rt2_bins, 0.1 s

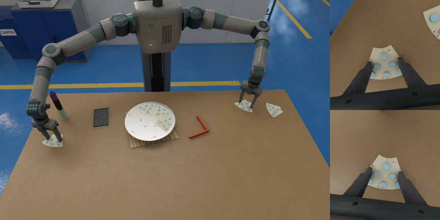R 539 -727 13, 0 0 -100, 40 92 0, 70. L 497 517 13, 0 0 -100, 77 64 0, 70. Base. Camera 1424 -227 1109, -66 13 -74, 20 98 0

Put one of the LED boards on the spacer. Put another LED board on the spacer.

0 128 128 129 128 128 128 151 128 128 128 128 128 128 151 128 128 128
